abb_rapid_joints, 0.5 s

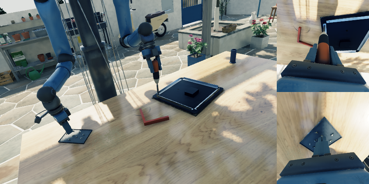R joints 27 -4 91 6 -87 -132, 384 -344 800, 5 9 -99, -97 -25 -7, 2. L joints -3 -13 127 0 -97 0, 406 197 962, 30 -1 -95, 5 100 0, 39. Torso joints 776. Base. Camera 1183 -272 1342, -80 35 -49, 47 87 -16
T_ROB_R: MoveAbsJ [27.3,-3.9,91.0,6.4,-86.6,-132.2], vmax, fine, tool0;
T_ROB_R: g_MoveTo 2.0;
T_ROB_L: MoveAbsJ [-3.4,-13.0,127.3,-0.2,-96.9,0.2], vmax, fine, tool0;
T_ROB_L: g_MoveTo 39.3;
Set_torso [775.6];
Set_base [0.0,0.0,0.0];

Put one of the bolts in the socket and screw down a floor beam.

T_ROB_R: MoveAbsJ [26.7,-6.5,90.1,29.4,-82.6,-96.5], vmax, fine, tool0;
T_ROB_R: g_MoveTo 4.3;
T_ROB_L: MoveAbsJ [-3.5,-12.9,127.4,-0.2,-97.1,0.2], vmax, fine, tool0;
T_ROB_L: g_MoveTo 29.4;
Set_base [0.0,0.2,0.0];
